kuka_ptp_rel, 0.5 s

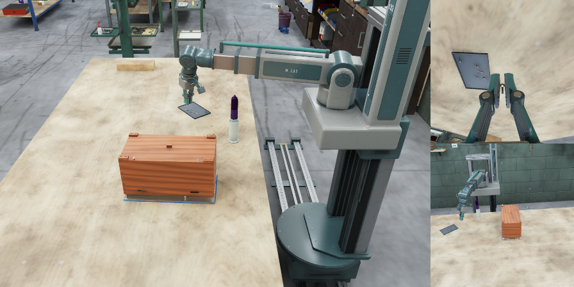R joints 11 91 66 66 -13 -86 40, 645 -162 126, 7 -24 -97, 77 63 -10, 6. Torso joints 605. Base. Camera 527 1374 899, 0 -84 -55, -100 0 0

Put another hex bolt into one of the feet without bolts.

PTP_REL {A1 -12.45, A2 2.18, A3 -24.2, A4 -24.1, A5 -13.34, A6 1.53, A7 -17.27}
GRIP(5.2)
